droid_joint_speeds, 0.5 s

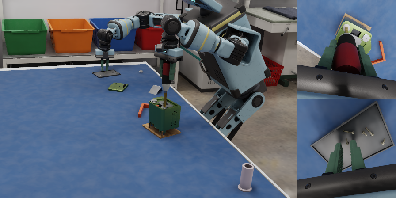R joints 119 45 -100 75 -89 78 -53, 604 -342 32, 0 -1 -100, -99 11 0, 15. L joints 135 61 -81 69 -92 112 -143, 541 521 275, 1 0 -100, 50 -87 0, 37. Torso joints 347. Base. Camera 1136 2005 807, -31 -88 -37, -95 31 5

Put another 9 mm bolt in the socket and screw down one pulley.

[-0.05, -0.01, -0.01, -0.02, -0.02, -0.05, -0.04, 0.89, 0.00, 0.00, 0.00, -0.01, 0.00, -0.01, -0.01, 1.00, 0.000, 0.000, 0.000, 0.000]
